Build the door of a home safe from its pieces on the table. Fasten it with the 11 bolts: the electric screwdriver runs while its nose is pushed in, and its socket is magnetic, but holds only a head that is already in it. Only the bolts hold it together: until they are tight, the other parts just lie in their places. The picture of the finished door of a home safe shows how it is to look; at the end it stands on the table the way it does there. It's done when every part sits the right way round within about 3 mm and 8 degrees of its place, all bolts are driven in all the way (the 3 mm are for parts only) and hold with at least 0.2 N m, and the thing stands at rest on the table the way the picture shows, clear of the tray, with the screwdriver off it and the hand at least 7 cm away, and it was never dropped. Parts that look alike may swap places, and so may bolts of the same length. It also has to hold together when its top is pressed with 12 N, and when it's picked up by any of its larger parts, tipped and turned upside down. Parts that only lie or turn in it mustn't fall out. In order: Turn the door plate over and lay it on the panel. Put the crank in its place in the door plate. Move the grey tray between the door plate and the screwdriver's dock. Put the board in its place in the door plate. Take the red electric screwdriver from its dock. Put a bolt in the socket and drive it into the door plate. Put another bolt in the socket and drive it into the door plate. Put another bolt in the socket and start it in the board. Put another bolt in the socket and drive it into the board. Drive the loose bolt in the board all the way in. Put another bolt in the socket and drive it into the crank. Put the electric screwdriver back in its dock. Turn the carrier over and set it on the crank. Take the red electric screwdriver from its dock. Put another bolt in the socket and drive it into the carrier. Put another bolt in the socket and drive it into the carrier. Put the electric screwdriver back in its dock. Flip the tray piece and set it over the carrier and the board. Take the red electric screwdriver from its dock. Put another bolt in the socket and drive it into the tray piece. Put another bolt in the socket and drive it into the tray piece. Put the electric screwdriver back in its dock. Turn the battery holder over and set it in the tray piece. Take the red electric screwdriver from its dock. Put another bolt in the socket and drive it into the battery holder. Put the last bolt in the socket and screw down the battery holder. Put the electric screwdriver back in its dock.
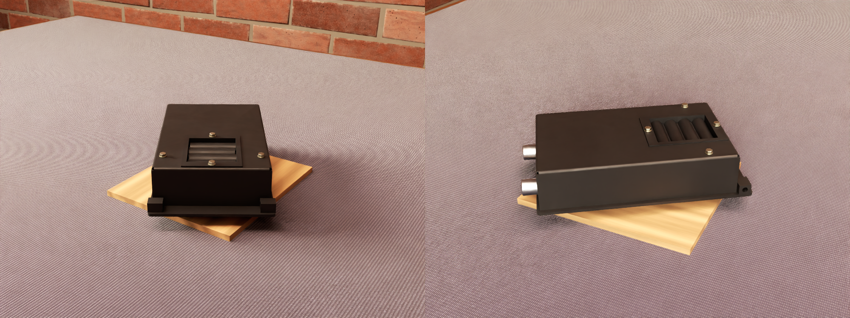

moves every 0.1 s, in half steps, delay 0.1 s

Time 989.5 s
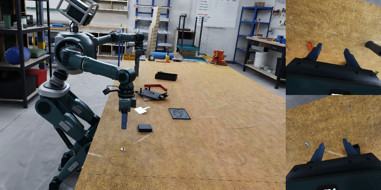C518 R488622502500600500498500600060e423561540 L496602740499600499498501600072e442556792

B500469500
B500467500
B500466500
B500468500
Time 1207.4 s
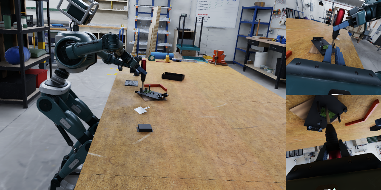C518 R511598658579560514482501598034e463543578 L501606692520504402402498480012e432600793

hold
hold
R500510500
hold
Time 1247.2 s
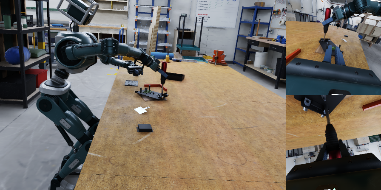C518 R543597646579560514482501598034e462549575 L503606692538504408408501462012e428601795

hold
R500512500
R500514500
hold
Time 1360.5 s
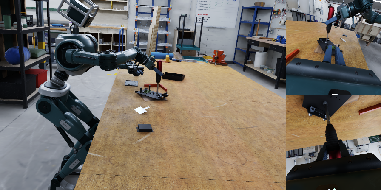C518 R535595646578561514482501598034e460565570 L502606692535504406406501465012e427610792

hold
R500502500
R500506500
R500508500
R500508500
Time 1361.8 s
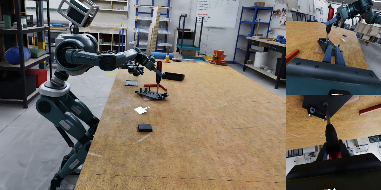C518 R535596646578560514482501598034e460566569 L502606692535504406406501465012e427610792

hold
hold
hold
R500512500
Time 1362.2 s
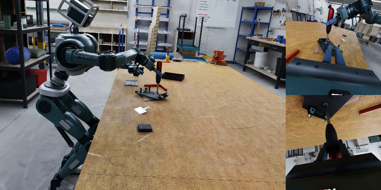C518 R535596646578560514481501598034e460566569 L502606692535504406406501465012e427610792

hold
hold
hold
R498512499
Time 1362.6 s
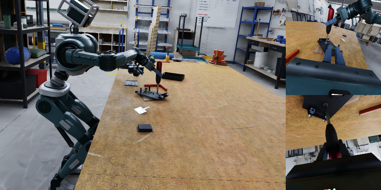C518 R535596646578560514481501598034e460566569 L502606692535504406406501465012e427610792

hold
R500512500
R500512500
R500512500
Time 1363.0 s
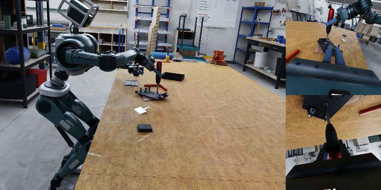C518 R535597646579560514481501598034e460566569 L502606692535504406406501465012e427610792

hold
R500512500
hold
R500514500
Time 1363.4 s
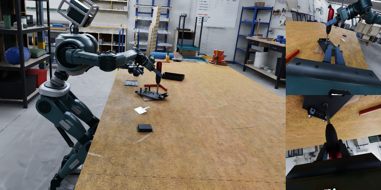C518 R535597646579560514481501598034e460566569 L502606692535504406406501465012e427610792

hold
R500512500
hold
hold
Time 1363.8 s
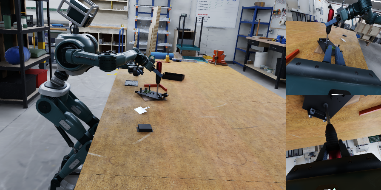C518 R535597646579560514481501598034e460566569 L502606692535504406406501465012e427610792

R498512499
hold
hold
R500514500
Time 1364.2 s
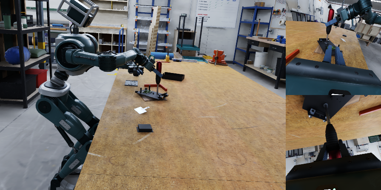C518 R535597646579560514481501598034e460567569 L502606692535504406406501465012e427610792

hold
hold
hold
R500512500
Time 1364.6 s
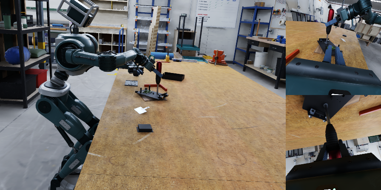C518 R535597646579560514481501598034e460567569 L502606692535504406406501465012e427610792

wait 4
Re502558504
hold
hold
hold
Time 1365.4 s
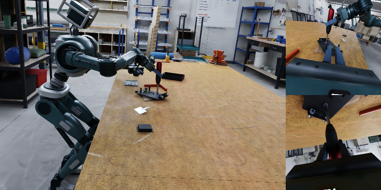C518 R535597646579560514481501598034e461573570 L502606692535504406406501465012e427611793

hold
hold
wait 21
R500510500 L501502503504500498500
R500508500 L500502507512500493500
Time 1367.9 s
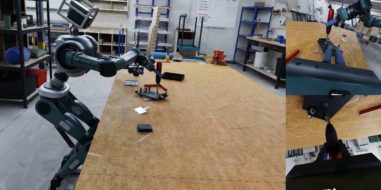C518 R535597646579560514481501598034e461573570 L502606692535504406406501465012e427611793

R500504500 L498500518524504485500
R500500500 L496500528539508478500
R500496500 L496502538548510472500
R500496500 L496502545555514467500
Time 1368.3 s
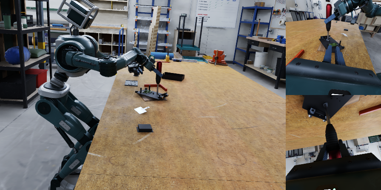C518 R535596646578560514482501598034e461573570 L502606697533521408407521471012e428600798

R500494500 L494500549557518468500
R500492500 L493498550557522468500
R500488500 L493500550556526470500
R500484500 L493498550557530473500
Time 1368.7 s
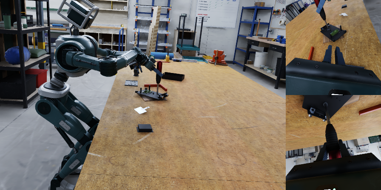C518 R535596646578561514482501598034e461572570 L500606708529550419413550500012e429591801

R498476499 L493498553557536476500
R499468502 L492498555559540477500
R503452509 L492498555557544480500
R507440519 L492496555553546485500
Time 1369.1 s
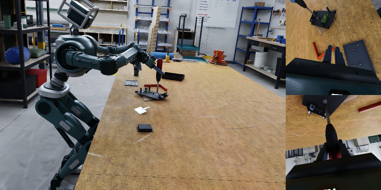C518 R535590646578561514482500598034e462569571 L499605720521577440430555546012e435585800

R515442539 L492496555551548488500
R524450557 L491494554549548492500
R531462576 L491492554545550497500
R538466590 L492490555546552499500
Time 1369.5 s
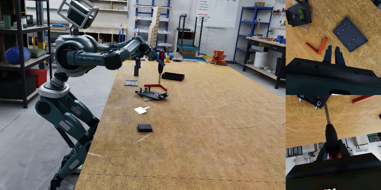C518 R539580654578561514482500598034e467564579 L497604730512592463454538580012e439582798

R539472593 L493490553544550503500e523468487
R540476589 L493492546537546505500e516456491
R535478581e520486590 L494496534527534506500e508460496
R531482573 L494500523518522505500
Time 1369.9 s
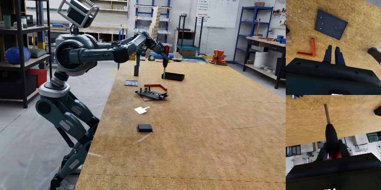C518 R547574673578561514482501598034e474558599 L496602742502600491488509599012e444574795

R524484554 L497498512511510502500
R516482534
R506492516 L498500499500500500500
hold
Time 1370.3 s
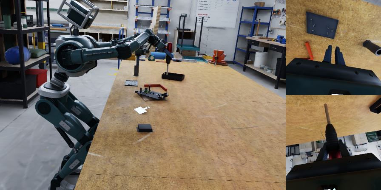C518 R553570686578561514482500598034e476557614 L495602745500600500498500600012e445572795

hold
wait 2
R500498500
L500500500
B500500507
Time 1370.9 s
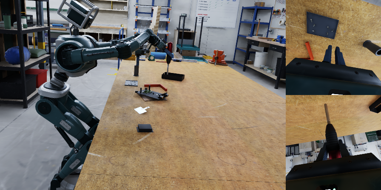C518 R553570686578561514482500598034e476557614 L495602745499600500498500600012e445572795

B500500523
B500499540
B500499548
B500499544
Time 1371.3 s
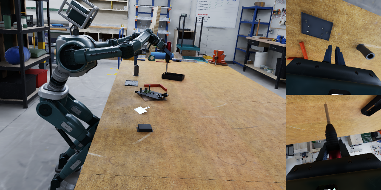C518 R551570703576561522472500596034e482557623 L488602755500600499488500599012e433572800

B500500530
B500500514
B500500515
B500500530
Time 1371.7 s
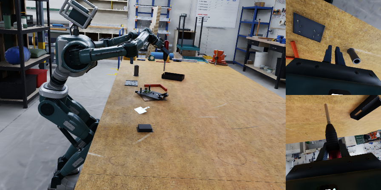C518 R549570714574561527465500594034e485557630 L482602762500600499481500598012e424572803

B500499545
B500499549
B500499540
B500500521
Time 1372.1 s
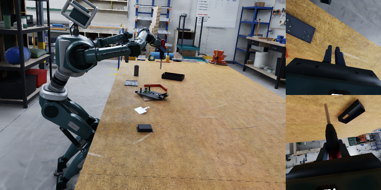C518 R543570733570561536454500589034e489557640 L471602773500600499469500595012e410572805

B500500512
B500500521
B500500538
B499500548
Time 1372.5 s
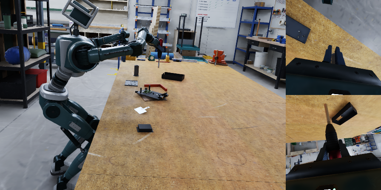C518 R537570746567561542447500585034e492557650 L463602779500600499462500592012e397572807

B499499546
B500499533
B500500516
B500500514
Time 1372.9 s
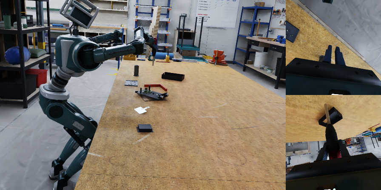C518 R529570761563561548439501579034e494557660 L451602786500600499453501588012e384572807

B500500528
B500499543
B500499548
B500500540
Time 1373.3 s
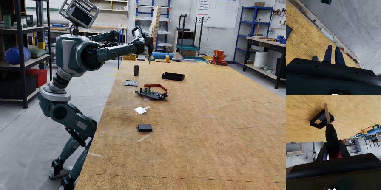C518 R520570774558561554431500573034e495557669 L441602791500600499445500583012e374572807

B500500523
B500500513
B499500520
B499500536
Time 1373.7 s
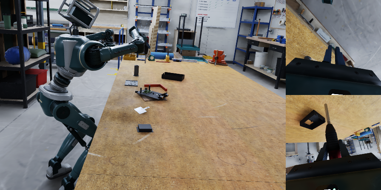C518 R513570783554561558426500568034e495557678 L432602795500600499439500579012e362572805

B500499547
B500499546
B500500534
B500500516
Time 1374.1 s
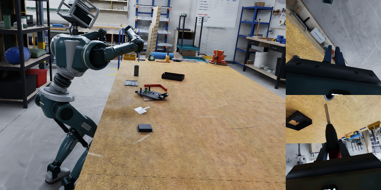C518 R496570799545561565418501557034e493557694 L415602800500600499428501570012e344572800

hold
hold
hold
hold
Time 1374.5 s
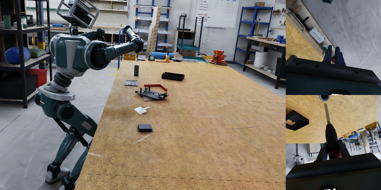C518 R496570799545561565417500556034e493557694 L414602800500600499428500569012e343572799

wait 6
R498500499
R498508499
R498520499
R498540499
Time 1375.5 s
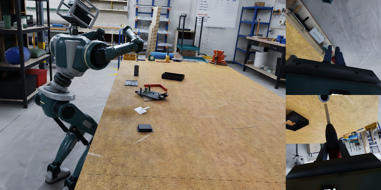C518 R496573800545561565417500556034e494558694 L414602800500600499428500569012e343572799

R497558501
R500566500
R500564500
R500564500
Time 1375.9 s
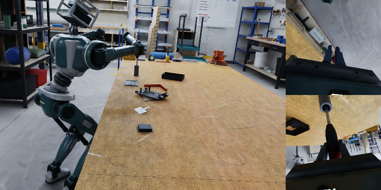C518 R496586800545561565417500556034e495564693 L414602800500600499428500569012e343572799

R498560499
R499544497
R499526497
hold
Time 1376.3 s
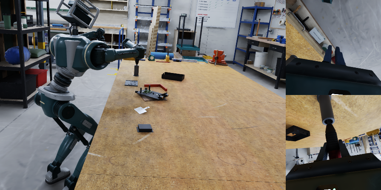C518 R496596800545561565417500556034e496569693 L414602800500600499428500569012e343572799

hold
hold
R500498500
hold
hold
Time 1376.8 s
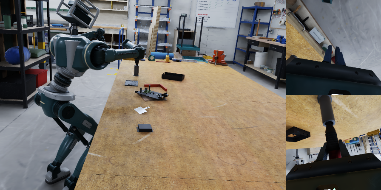C518 R496597800545561565417500556034e496570693 L414602800500600499428500569012e343572799

R500502500
R500506500
R500508500
R500506500
R498506499
